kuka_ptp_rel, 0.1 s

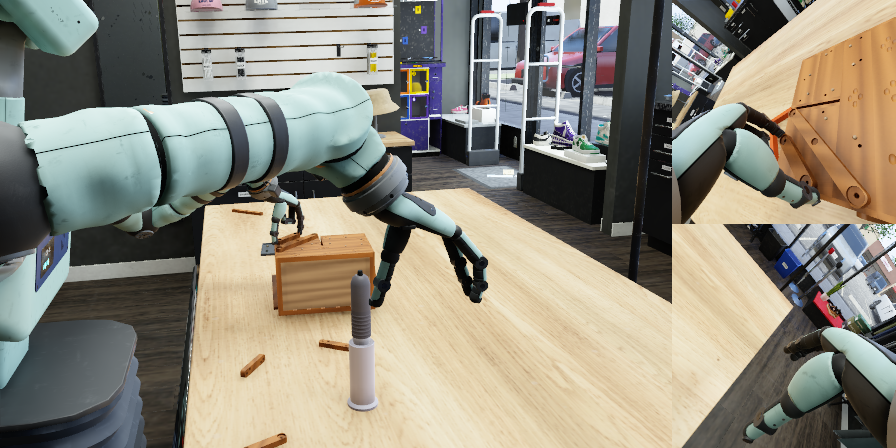R joints 102 93 -80 109 -118 74 -156, 544 -329 296, 0 0 -100, 100 0 0, 81, tips 13 -10 103, 18 89 104, 3 89 105. L joints 23 56 3 121 78 -132 110, 473 417 150, 1 0 -100, -75 -66 -1, 46, tips 13 1 105, 13 -77 105, 5 -37 57. Torso joints 203. Base. Camera 357 -921 543, 16 95 -27, 98 -17 -3

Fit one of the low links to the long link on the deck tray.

L: PTP_REL {A1 -0.08, A2 -0.14, A3 -0.09, A4 -0.05, A5 -0.34, A6 0.23, A7 -0.17}
L: GRIP(31.0)
